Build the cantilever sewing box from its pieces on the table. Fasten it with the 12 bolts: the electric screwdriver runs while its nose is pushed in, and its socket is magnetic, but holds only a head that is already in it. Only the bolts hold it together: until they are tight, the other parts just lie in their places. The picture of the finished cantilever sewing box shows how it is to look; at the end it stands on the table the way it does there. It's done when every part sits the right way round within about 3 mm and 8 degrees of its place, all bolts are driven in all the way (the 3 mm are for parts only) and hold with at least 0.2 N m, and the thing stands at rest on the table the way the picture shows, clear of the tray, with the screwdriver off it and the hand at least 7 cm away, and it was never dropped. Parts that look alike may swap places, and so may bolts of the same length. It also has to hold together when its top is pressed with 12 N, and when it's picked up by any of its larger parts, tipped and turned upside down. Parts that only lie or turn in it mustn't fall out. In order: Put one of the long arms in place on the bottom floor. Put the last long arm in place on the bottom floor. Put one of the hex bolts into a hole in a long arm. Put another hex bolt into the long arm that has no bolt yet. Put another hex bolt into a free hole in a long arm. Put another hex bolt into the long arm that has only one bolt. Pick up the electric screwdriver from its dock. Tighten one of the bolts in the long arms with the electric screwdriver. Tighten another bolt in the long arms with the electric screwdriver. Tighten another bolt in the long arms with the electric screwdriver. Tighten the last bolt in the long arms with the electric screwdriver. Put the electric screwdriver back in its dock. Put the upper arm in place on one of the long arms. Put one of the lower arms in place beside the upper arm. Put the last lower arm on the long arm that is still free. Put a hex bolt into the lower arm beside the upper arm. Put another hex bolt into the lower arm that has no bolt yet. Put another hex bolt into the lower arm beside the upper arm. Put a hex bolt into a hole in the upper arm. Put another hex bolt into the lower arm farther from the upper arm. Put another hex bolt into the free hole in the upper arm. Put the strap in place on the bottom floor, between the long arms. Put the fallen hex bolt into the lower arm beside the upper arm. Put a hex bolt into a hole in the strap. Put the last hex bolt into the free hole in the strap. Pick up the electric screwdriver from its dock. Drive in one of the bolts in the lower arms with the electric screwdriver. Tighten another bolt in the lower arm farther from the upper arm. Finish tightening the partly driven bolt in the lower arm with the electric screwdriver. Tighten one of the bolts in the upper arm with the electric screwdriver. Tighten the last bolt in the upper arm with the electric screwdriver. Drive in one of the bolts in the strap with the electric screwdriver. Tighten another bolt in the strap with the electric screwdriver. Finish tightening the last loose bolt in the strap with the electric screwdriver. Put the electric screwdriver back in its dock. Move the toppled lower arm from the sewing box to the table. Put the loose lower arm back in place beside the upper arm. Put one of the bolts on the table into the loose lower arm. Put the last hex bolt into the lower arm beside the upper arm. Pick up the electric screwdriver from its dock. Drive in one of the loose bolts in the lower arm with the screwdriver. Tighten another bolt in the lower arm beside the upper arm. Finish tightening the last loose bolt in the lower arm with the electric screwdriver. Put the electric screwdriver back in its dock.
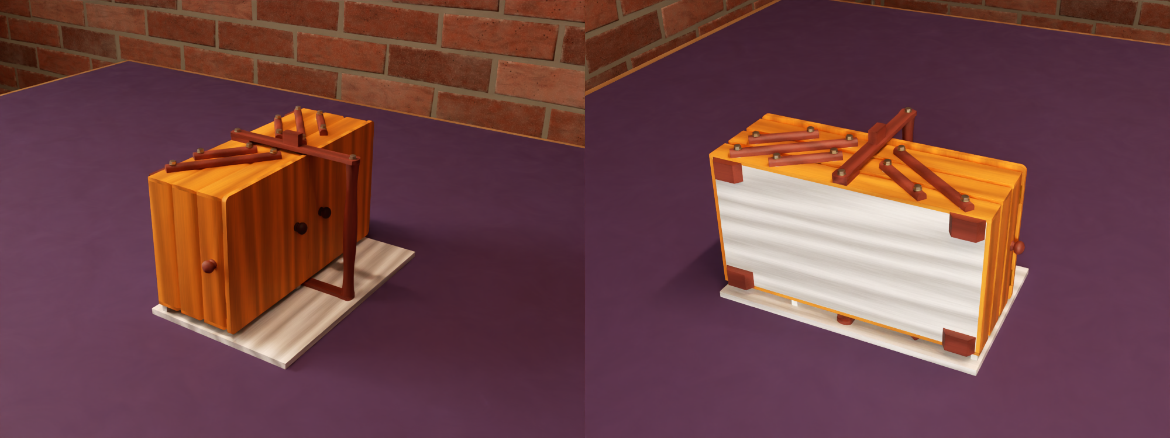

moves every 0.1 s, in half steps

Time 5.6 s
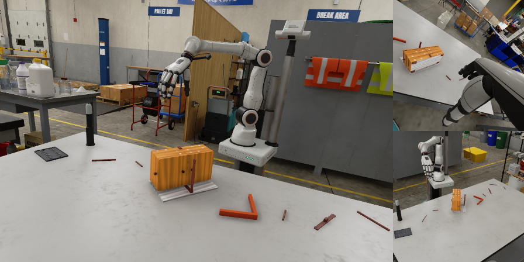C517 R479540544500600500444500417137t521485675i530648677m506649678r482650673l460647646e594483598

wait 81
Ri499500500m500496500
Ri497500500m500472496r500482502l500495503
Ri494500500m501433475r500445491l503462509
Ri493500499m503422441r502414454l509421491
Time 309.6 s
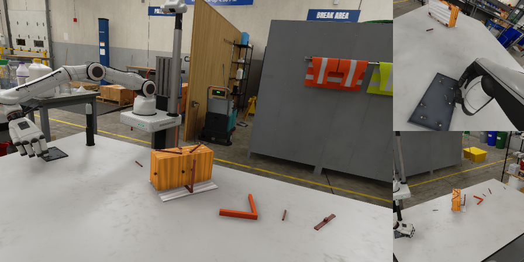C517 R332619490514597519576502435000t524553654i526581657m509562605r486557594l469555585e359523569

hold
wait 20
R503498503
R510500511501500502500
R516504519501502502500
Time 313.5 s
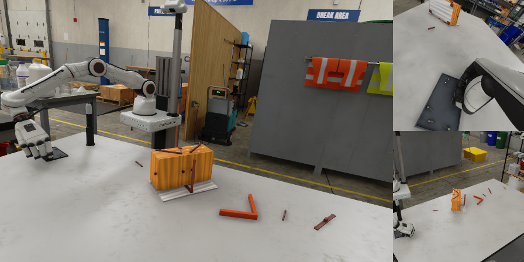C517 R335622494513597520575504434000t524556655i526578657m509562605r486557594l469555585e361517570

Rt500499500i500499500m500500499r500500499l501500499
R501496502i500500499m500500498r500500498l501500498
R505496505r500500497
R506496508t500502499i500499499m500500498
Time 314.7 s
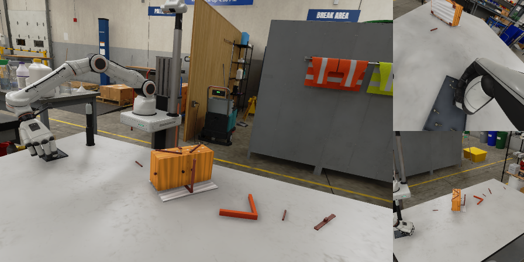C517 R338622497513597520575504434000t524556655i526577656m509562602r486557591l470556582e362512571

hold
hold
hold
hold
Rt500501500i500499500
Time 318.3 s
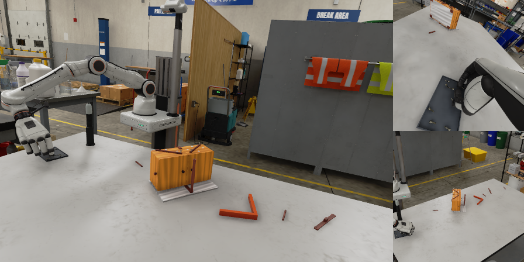C517 R336619495517597516575498434000t525553655i526580657m509562605r486557594l470555584e360514572

R512512518492498490500
R510514511496498493500
R505512505499500496500
R501506502
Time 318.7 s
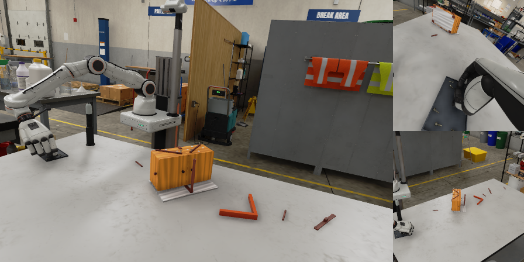C517 R338621497522597512576491435000t525553655i526580657m509562605r486557594l470555584e359515572

R499502502
hold
hold
hold
Rt499499500
hold
R501498502
hold
hold
hold
R501500502
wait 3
Rt500500501
Rt500504501i500495500
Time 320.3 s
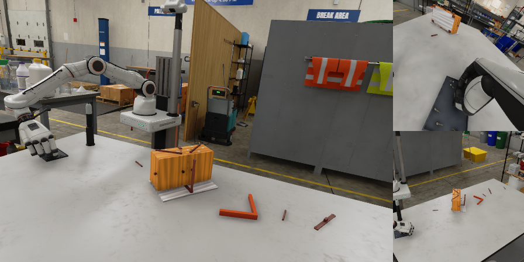C517 R338622497522597513575491435000t524553654i526580657m509562605r486557594l470555584e359515572

hold
Rt500504500i500495500
Rt500499500i500499500
R502500501t500500499i500499499m499500499r500500498l500500499
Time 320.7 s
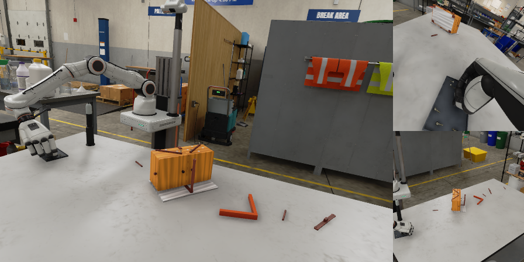C517 R338622497522597513575491435000t524555655i526577657m509562605r486557594l470555584e359515573

Rm500500497r500500497l500500498
R499498502t500502499i500498499l500501497
R499492502m500500497r500501498
R502488501
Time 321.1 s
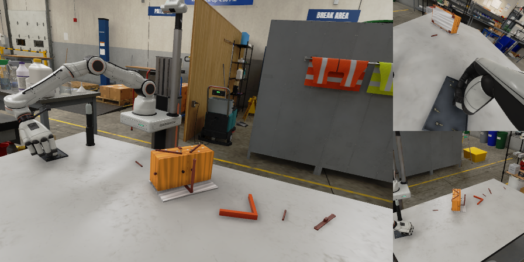C517 R338621497522597513575491435000t524555655i526576657m509562602r486558590l470556582e359515573

R502486501r499501499
R501486502
R499486502
R499490502r500500499
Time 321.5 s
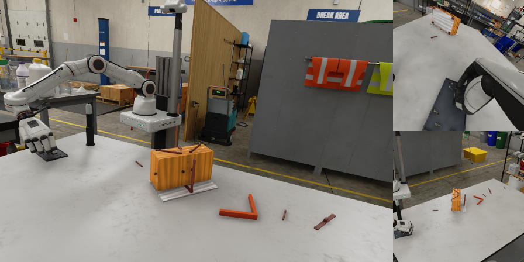C517 R338619497522597513575491435000t524555655i526576657m509562601r486558590l470556581e359513573

hold
hold
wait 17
R509490498498498499500
R518480492496494499500
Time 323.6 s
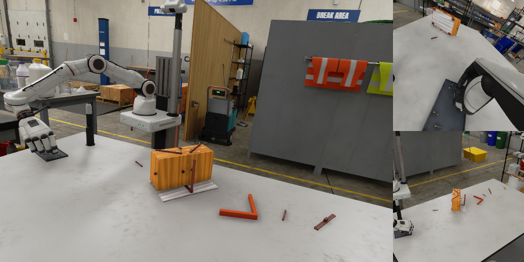C517 R340618496522597512576490436000t524555655i526576657m509562601r486558589l470556581e359513573

R532474488496490499500
R545474487494486498500
R556472482492484498500
R568468476490480497500
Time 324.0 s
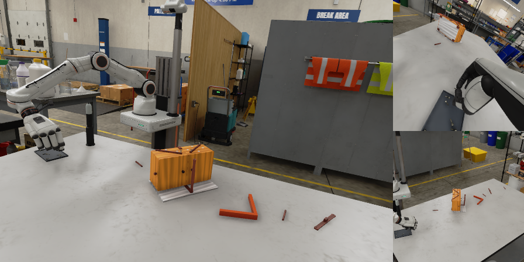C517 R350612492522597509582487445000t524555655i526576657m509562601r486558589l470556581e364509571

R579466473490476497500
R583464474488474499500
R584462472486474498500
R584460470486474498500
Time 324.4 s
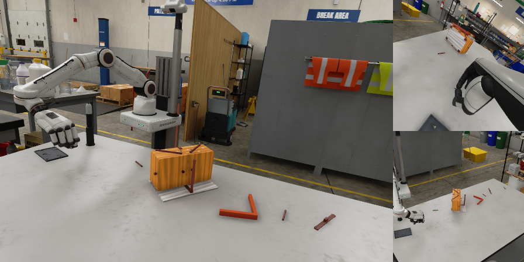C517 R366605486520598505591483461000t524555655i526576657m509562601r486558589l470556581e372504568

R587460469486474498500
R588460471486474498500
R589462469484476500500
R587460467484476500500
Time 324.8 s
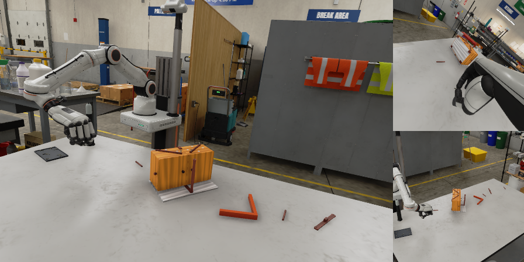C517 R388596478519598496597480485000t524555655i526576657m509562601r486558589l470556581e382499566

R585458468485476500500
R584460470485476502500
R586462473483478502500
R588464473483478502500
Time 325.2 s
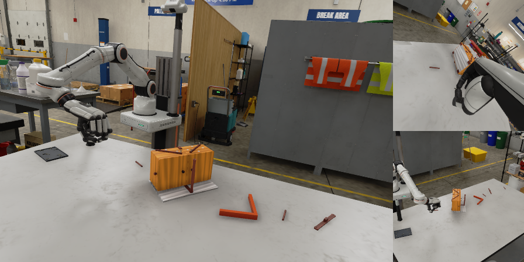C517 R406587470518598488598482505000t524555655i526576657m509562601r486558589l470556581e392496563

R587464475481478503500
R588462473481478503500
R585466474483480502500
R586474473483482502500
